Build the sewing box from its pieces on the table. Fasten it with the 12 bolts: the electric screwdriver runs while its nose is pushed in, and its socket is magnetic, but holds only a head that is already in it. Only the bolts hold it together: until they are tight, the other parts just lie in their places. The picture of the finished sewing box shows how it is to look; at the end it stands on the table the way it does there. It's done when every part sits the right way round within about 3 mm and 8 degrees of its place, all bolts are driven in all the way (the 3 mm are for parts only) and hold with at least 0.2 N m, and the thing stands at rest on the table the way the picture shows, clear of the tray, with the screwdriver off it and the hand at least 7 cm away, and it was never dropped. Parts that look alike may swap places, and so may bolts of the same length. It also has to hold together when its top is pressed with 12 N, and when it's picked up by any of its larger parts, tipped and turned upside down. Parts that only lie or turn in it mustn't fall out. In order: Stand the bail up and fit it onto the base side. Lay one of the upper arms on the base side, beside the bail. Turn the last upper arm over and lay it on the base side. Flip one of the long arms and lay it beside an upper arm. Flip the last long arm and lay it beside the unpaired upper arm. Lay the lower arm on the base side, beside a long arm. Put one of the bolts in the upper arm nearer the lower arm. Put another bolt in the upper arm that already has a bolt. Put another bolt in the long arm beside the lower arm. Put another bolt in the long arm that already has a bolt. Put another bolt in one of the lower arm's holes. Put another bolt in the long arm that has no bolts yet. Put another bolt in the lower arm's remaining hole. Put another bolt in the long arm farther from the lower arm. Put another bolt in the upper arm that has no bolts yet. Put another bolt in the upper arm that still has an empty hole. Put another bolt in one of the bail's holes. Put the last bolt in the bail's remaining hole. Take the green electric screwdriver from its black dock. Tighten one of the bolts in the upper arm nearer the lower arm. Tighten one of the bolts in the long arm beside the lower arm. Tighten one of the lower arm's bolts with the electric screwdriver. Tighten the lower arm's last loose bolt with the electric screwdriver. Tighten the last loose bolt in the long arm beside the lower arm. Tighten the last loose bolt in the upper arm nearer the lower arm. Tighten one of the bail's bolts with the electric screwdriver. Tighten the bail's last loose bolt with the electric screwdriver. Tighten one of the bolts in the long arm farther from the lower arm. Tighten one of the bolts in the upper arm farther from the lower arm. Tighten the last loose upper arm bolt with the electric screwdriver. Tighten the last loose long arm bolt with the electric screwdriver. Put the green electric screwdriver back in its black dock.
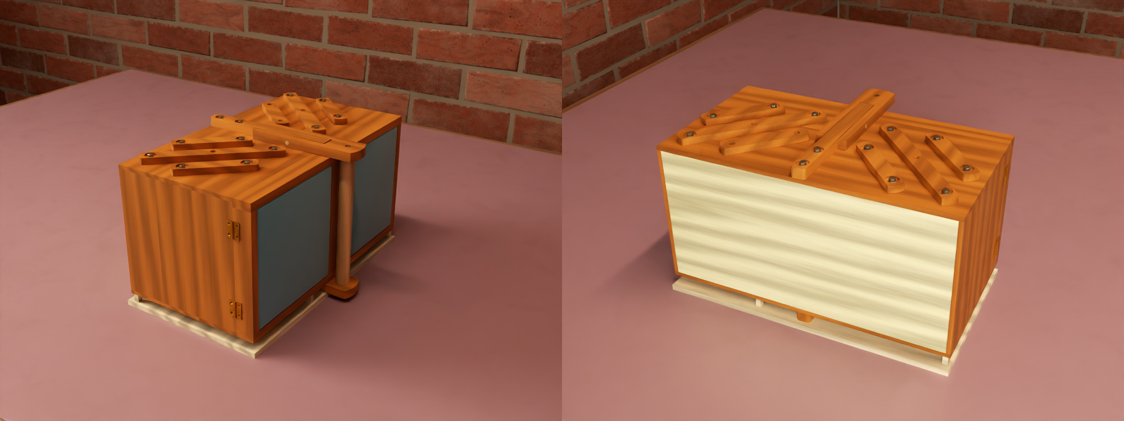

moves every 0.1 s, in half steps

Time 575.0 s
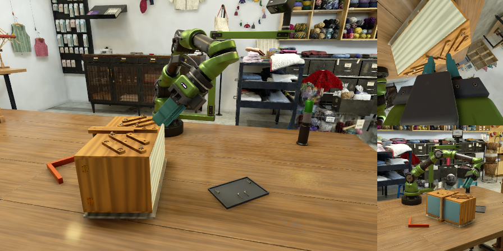C520 R486549389435576501462468413031e498499462

R611542496479532459500
R608548500481534460500
R607554501484536461500
R601562499487536461500
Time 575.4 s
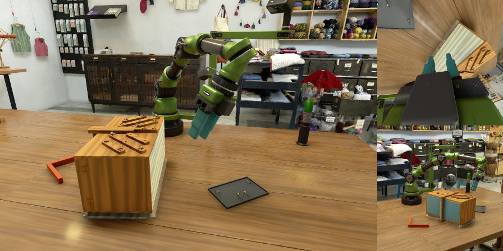C520 R510559389461592502432473431031e501504458

R595570500488534463500
R589576502492534466500
R582582501494534466500
R566592499496530470500e488524479
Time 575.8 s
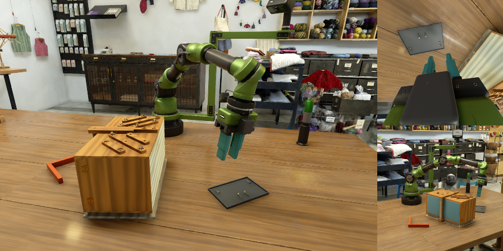C520 R529575389487599503412490453031e502509456

R548594500499524475500
R528586500498514485500
R513566499
R503536498499500498500
